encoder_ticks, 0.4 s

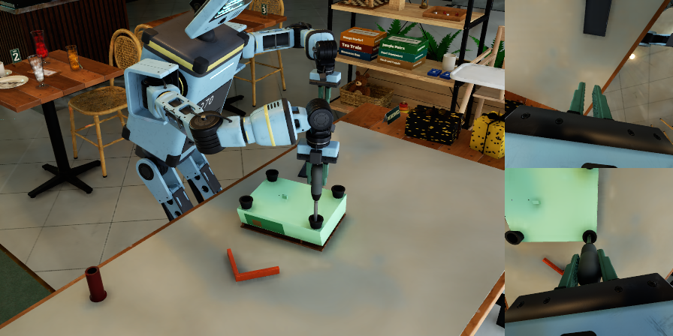R joints 108 35 -74 64 -99 101 -72, 621 -306 252, 0 0 -100, 99 17 0, 32. L joints 108 60 -81 116 -90 96 -34, 438 289 230, 0 0 -100, -100 0 0, 15. Torso joints 442. Base. Camera 1046 -1544 1060, -39 77 -51, 90 44 -4
3282,2446,1209,2776,920,3201,1226,32,3277,2731,1128,3372,1029,3138,1663,15,442,0,0,2048

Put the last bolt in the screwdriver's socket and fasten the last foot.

3278,2446,1209,2773,918,3192,1224,0,3277,2730,1128,3370,1029,3138,1663,15,442,0,0,2048
